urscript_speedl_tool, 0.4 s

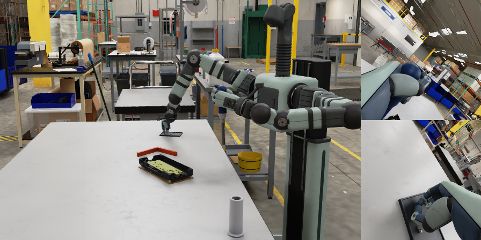R -86 584 2287, -3 100 8, -33 -9 94, 0, tips 15 33 90, 16 44 92, 5 37 57, -9 35 51. L 129 231 1531, -26 -17 95, 94 17 29, 0, tips 30 -52 87, 16 -30 66, 5 -29 64, -7 -24 60. Base. Camera 589, 0 22 98, 100 1 0

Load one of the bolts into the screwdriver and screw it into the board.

speedl(in_tool([0.003, 0.000, 0.013, 0.00, 0.00, 0.00]), a=5) # right
rq_move(255) # right
set_thumb([0.000, 0.003, -0.001]) # right
set_index([0.000, 0.000, 0.000]) # right
set_middle([0.000, 0.000, -0.006]) # right
set_ring([0.000, 0.000, -0.005]) # right
speedl(in_tool([0.000, 0.000, 0.000, 0.00, 0.00, 0.00]), a=5) # left
rq_move(255) # left
set_thumb([-0.003, 0.000, 0.001]) # left
set_index([0.000, 0.000, 0.000]) # left
set_middle([0.000, 0.000, 0.000]) # left
set_ring([0.000, 0.000, 0.000]) # left
set_base([0.000, 0.000, 0.000])
